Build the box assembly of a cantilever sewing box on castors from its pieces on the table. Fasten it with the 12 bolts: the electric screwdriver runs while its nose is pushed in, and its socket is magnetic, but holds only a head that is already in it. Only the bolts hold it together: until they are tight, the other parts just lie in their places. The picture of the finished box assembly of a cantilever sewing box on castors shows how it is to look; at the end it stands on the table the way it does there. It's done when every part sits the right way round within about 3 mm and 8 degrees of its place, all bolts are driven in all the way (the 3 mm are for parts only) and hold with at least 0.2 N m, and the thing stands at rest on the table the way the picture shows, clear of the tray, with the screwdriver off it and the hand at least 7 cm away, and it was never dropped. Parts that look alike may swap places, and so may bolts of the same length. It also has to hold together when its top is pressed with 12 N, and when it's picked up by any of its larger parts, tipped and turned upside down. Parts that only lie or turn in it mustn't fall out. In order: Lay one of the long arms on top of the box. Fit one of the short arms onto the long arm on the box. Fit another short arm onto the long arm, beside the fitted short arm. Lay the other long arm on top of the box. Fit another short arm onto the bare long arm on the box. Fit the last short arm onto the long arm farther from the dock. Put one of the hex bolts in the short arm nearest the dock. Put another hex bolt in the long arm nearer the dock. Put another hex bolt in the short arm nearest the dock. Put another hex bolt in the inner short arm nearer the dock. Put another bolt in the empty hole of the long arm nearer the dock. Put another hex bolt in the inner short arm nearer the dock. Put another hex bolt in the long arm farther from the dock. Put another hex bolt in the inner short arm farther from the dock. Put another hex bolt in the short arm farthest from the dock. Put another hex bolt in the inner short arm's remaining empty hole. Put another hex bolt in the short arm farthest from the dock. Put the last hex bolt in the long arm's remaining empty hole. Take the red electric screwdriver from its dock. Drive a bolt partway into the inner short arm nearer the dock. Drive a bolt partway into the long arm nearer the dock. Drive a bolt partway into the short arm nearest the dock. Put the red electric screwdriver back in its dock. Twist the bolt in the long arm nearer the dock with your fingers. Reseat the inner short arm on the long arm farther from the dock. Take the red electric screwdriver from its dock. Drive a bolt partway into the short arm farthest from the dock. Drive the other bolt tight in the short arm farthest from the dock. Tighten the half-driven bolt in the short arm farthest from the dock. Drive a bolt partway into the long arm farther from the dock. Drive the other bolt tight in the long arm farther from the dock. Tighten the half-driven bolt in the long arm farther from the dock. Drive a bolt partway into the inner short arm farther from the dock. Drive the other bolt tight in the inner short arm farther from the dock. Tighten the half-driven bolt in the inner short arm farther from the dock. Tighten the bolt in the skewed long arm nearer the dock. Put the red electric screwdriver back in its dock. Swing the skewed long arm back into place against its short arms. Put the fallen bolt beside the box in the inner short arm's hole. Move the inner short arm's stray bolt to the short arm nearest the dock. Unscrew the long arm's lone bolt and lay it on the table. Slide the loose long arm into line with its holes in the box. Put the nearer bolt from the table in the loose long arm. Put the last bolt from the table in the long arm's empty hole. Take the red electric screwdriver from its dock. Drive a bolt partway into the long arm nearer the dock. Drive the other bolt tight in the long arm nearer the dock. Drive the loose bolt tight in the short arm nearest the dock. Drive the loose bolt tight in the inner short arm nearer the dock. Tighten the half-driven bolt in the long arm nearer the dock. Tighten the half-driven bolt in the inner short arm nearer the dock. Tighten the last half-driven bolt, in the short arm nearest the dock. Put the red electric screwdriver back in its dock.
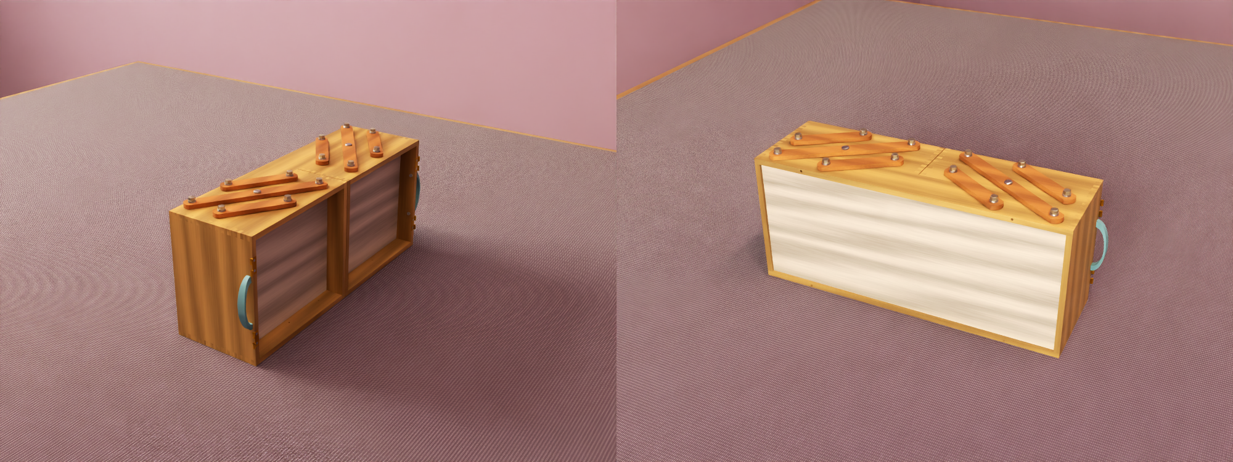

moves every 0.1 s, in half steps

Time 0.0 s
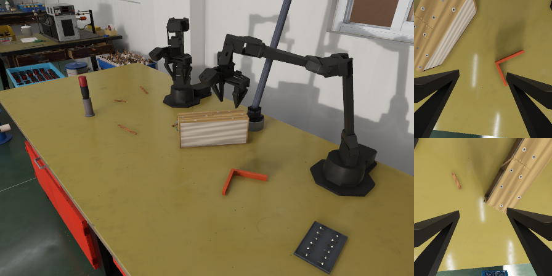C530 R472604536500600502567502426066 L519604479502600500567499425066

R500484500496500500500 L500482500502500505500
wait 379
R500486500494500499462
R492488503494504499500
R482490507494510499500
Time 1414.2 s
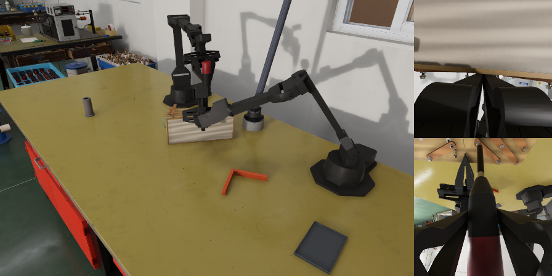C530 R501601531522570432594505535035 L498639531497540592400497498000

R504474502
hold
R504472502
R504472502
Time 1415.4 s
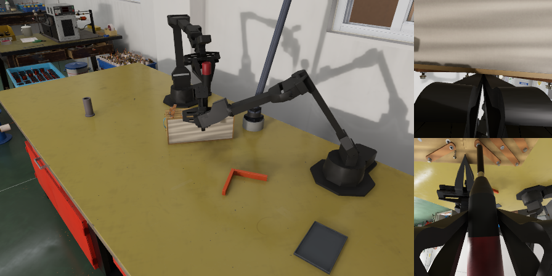C530 R501602531522570432594505535035 L498639531497540592400497498000

hold
R504470502490500498500
R498472495
R494474489493502497500
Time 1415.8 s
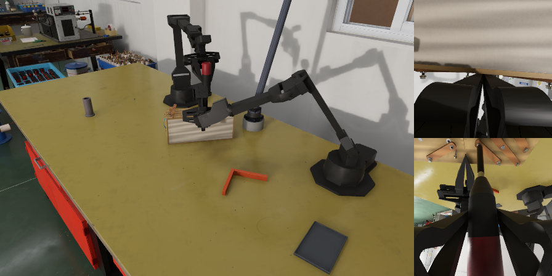C530 R501602531522569431594505535035 L498639531497540592400497498000

R493474486
R489474486493504497500
R489474486
hold
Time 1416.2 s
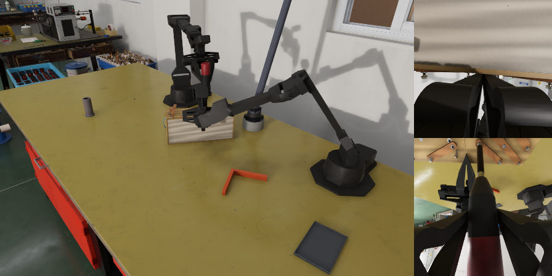C530 R500602530522569431594504534035 L498639531497540592400497498000

R492472488
hold
R493472486
R495472487492502499500
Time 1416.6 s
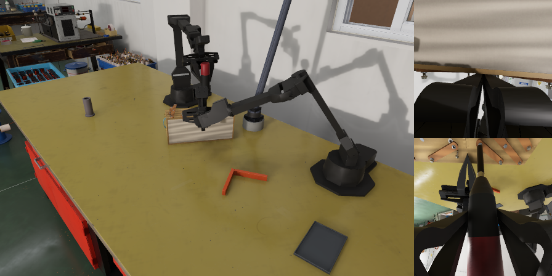C530 R500602530521569431594504533035 L498639531497540592400497498000

R495470487492502499500
hold
hold
R496472489
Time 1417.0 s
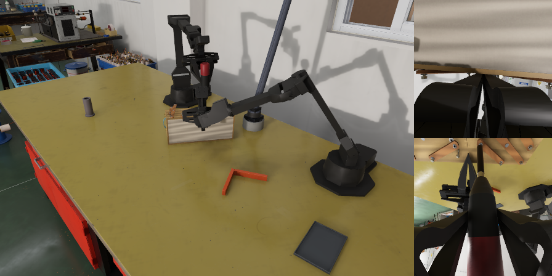C530 R500602530521570431594505533035 L498639531497540592400497498000

R502478495495500498500
R507484499496500498500
R503484497
R500482496
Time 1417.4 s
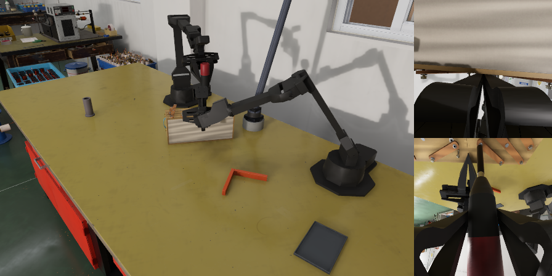C530 R499602530521570431594505533035 L498639531497540592400497498000

hold
hold
R504480495495500498500
R508480497
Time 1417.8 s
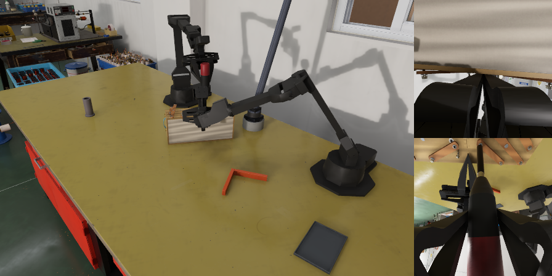C530 R500602530521570431594504533035 L498639531497540592400497498000

R510480498495498498500
hold
hold
hold
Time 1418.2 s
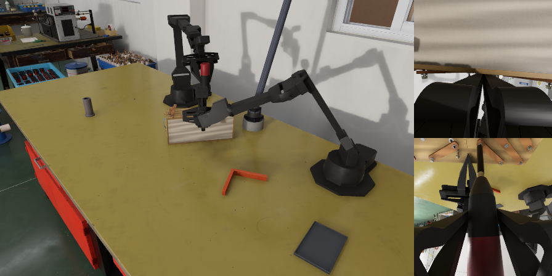C530 R500602530521570431594505533035 L498639531497540592400497498000

R505480498495500498500
R502480496
R500480496
hold
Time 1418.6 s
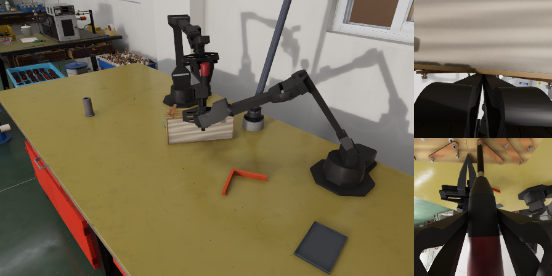C530 R500602530521570431594505533035 L498639531497540592400497498000

hold
hold
hold
hold
